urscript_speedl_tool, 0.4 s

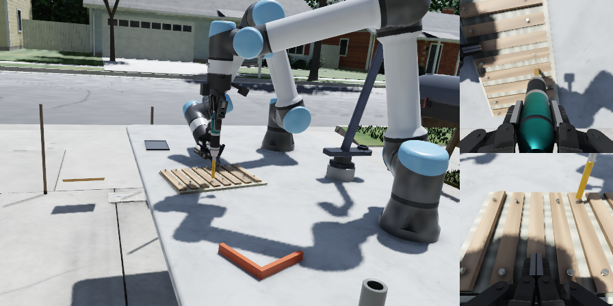R -22 407 1362, 40 52 -75, -88 0 -47, 0. L -25 234 1203, 0 100 0, 31 0 -95, 30. Camera 443, 2 26 96, 100 -7 0

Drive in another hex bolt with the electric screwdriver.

speedl(in_tool([0.000, 0.000, 0.000, 0.00, 0.00, 0.00]), a=5) # right
rq_move(255) # right
speedl(in_tool([0.062, -0.010, -0.009, 0.00, 0.00, 0.00]), a=5) # left
rq_move(196) # left
